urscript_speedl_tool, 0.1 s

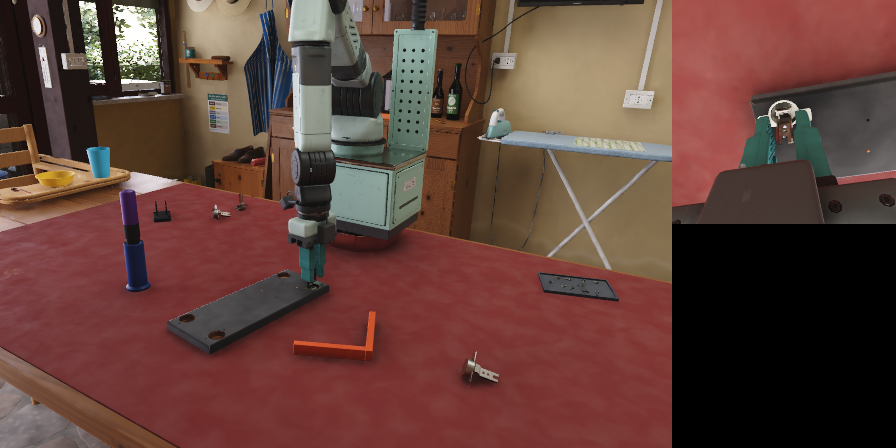R -38 430 929, 1 100 -1, -62 0 -78, 22. Camera 1240, 1 33 94, 100 -2 0

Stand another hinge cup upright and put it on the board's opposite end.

speedl(in_tool([0.001, 0.000, -0.080, 0.00, 0.00, 0.00]), a=5)
rq_move(196)
